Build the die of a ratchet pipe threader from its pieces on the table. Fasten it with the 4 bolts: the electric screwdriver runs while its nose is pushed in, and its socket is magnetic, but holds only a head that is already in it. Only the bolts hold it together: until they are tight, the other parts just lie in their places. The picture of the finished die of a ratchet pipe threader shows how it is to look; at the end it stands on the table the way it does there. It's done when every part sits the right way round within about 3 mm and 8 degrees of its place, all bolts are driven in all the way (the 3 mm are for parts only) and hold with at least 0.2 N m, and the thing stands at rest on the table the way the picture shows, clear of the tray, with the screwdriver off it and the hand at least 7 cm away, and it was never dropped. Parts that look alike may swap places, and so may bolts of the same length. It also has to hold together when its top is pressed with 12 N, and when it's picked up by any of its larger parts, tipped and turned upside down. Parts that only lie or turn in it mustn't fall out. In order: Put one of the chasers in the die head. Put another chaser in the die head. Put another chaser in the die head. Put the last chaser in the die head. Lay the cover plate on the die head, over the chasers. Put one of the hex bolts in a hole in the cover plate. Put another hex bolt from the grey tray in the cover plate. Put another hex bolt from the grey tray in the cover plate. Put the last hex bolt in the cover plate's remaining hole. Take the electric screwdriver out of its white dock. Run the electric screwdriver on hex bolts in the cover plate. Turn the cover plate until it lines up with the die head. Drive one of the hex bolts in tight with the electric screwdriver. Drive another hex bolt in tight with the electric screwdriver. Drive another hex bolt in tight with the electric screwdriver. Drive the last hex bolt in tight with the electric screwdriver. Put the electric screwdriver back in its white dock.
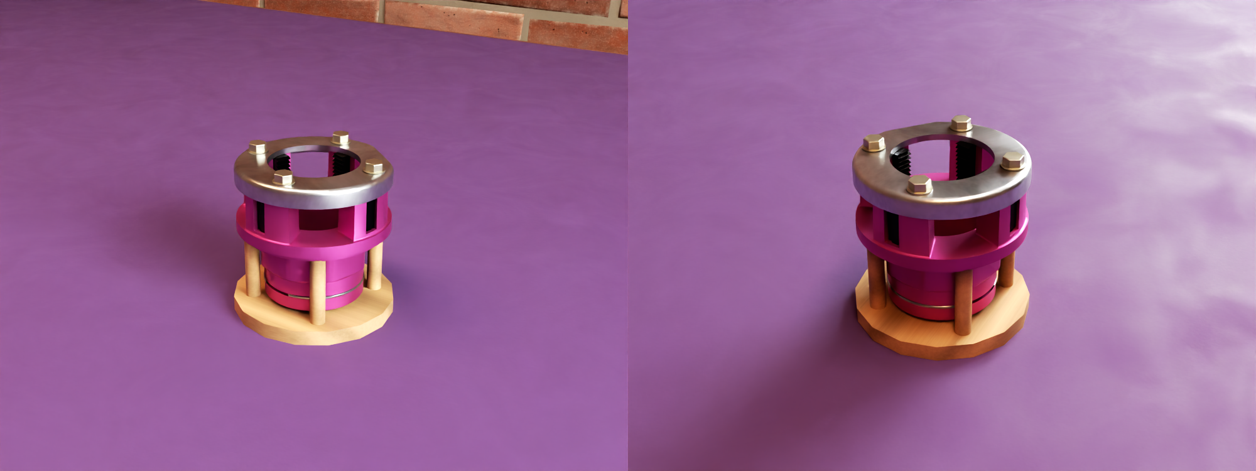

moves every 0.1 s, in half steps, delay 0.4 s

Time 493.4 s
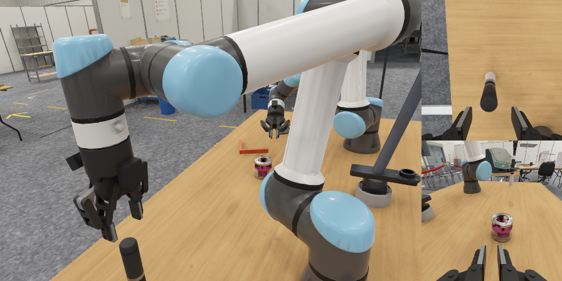C523 R562621539477547414404503527016 L457582351500600501549500587056

R539504603541502484497
R536506603541504484500
R533508603539504485500
R533512603542504485500
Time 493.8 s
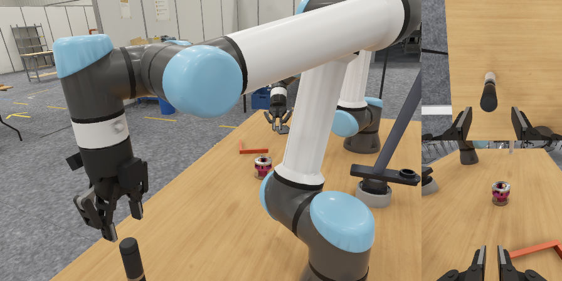C523 R570622561482571432405505530016 L457582352500600501549500587056

R533512600542504485500
R535514599541504487500
R536516600541504487500
R535518599539504488500
